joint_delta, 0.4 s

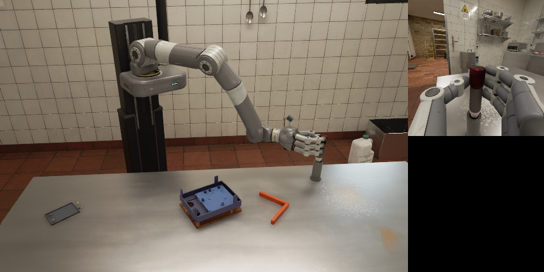R joints -20 82 19 79 11 -81 98, 759 474 189, 83 56 3, 56 -83 0, 28, tips 0 -25 175, 30 27 178, 0 26 178, -30 24 177. Torso joints 878. Base. Camera 1544 -600 883, -75 47 -47, 53 84 -2

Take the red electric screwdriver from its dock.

R512422511567512514486485t500528488i500484495m500482495r500486496 T502
